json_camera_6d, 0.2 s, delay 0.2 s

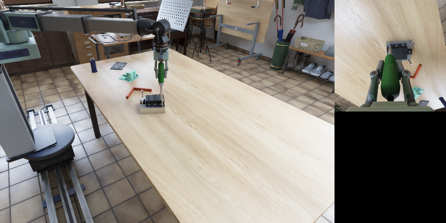R -31 -188 1094, -1 83 55, -100 2 -5, 31. Base. Camera 1428, 1 -84 -55
{"arm": {"position": [-0.031, -0.188, 1.094], "rotation": [0.052, 0.552, -0.832, -0.999, 0.017, -0.051], "gripper": 0.031}, "base": [0.000, 0.000, 0.000]}

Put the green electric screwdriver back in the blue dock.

{"arm": {"position": [-0.085, -0.248, 1.087], "rotation": [0.052, 0.553, -0.832, -0.999, 0.016, -0.052], "gripper": 0.000}, "base": [0.000, 0.000, 0.000]}
